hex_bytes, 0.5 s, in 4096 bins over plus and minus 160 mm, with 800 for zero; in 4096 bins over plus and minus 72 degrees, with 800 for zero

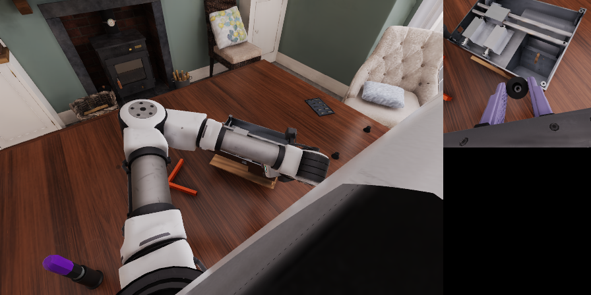R 155 526 404, -16 76 63, 97 1 24, 31. Base. Head -35 48. Camera 705, 0 74 67, 100 0 0

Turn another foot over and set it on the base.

7C59CA89D80385B7EFD1C800800800800800
